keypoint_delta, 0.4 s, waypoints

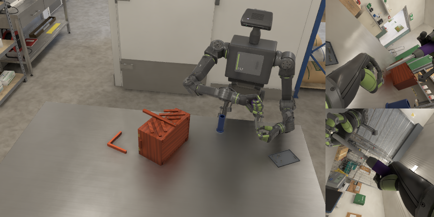R 529 1031 1347, 39 9 -92, 92 -13 38, 0, tips 35 64 103, 20 37 69, 5 35 69, -9 32 64, -21 38 54. L 546 1216 1414, -98 1 20, 19 -9 98, 0, tips 18 -40 105, 19 -52 107, 7 -45 63, -10 -43 56, -22 -42 51. Base. Camera 2090, 1 60 80, 100 -1 0

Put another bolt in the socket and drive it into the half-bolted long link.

R500499500500501500500501500t499502499i501508488m500509490r499511488l501500500 L499490499501510501500510501t502490494i502511492m500500500r500500500l500500500 B500500500
